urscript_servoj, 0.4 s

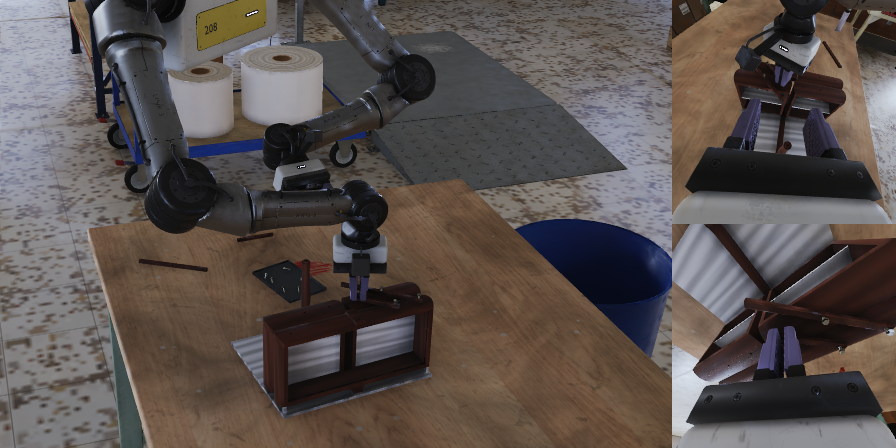R joints 40 26 -73 88 47 -82 113, 459 -110 180, -1 0 -100, 82 58 0, 6. L joints 44 21 -117 118 -39 -83 -83, 312 -29 273, 83 -43 -36, -46 -89 0, 54. Torso joints 584. Base. Camera 1321 -1507 1174, -49 74 -46, 83 56 2
servoj([0.7054, 0.4506, -1.2678, 1.5413, 0.8164, -1.4331, 1.9776]) # right
rq_move(239) # right
servoj([0.7688, 0.3654, -2.0351, 2.0639, -0.6790, -1.4478, -1.4493]) # left
rq_move(108) # left
set_torso([0.584])
set_base([0.000, 0.000, 0.0000])

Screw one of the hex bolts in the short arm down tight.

servoj([0.5527, 0.3851, -1.0312, 1.5375, 0.6621, -1.5429, 2.8095]) # right
rq_move(198) # right
servoj([0.7682, 0.3657, -2.0357, 2.0621, -0.6805, -1.4470, -1.4480]) # left
set_base([0.000, 0.000, 0.0001])
